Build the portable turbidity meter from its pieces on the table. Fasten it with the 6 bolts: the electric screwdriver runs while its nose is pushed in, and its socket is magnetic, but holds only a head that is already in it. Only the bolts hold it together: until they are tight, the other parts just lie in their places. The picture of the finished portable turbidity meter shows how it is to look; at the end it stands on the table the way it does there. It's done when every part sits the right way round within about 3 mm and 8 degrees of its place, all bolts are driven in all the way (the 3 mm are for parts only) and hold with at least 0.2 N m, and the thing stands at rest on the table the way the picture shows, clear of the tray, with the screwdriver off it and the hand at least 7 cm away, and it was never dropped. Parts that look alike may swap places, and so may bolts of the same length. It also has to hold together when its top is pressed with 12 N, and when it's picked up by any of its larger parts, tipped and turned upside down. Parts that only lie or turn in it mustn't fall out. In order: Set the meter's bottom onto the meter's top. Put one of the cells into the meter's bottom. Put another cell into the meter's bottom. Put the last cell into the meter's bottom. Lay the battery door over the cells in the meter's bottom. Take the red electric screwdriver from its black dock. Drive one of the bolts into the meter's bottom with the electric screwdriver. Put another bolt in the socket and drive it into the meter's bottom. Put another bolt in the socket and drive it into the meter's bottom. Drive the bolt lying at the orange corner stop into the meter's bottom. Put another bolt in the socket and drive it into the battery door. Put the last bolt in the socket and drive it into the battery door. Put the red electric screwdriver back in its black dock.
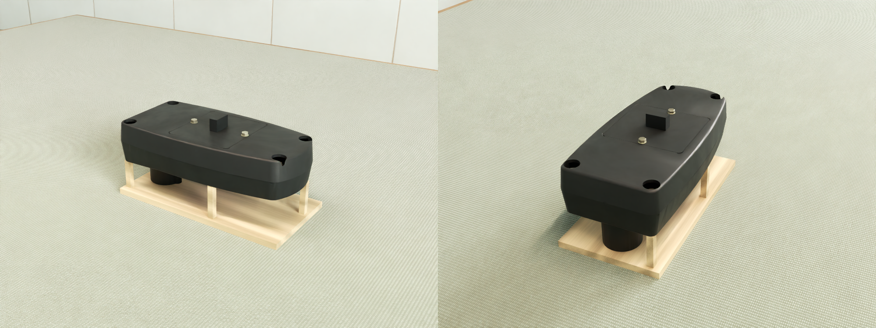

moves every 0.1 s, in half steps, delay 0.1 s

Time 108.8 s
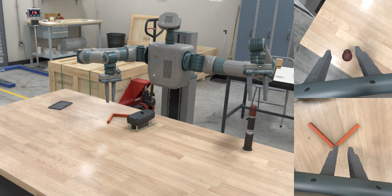C517 R446648704500600501412500453030e398592773 L639609611503594466400501492063e675591694

R376510562502526499500
R377510564502526499500
R377510564503526501500
R377512566501526502500e467502594
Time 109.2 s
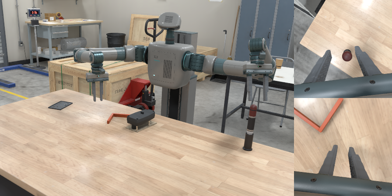C517 R423651715501600502405501468030e391594790 L639609611503594466400501492063e675591694

R377514566501526502504
R375516566501526502500
R375516565501526502500
R374516563501526502500
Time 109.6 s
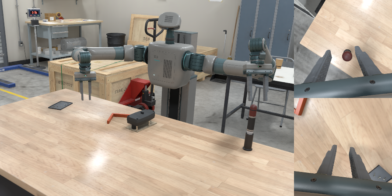C517 R405653724500600502402501480034e386595805 L639609611504594466400501492063e675591694

R374514563501526502500
R374512563503526501500
R373512565503526501504
R373510565501526502500
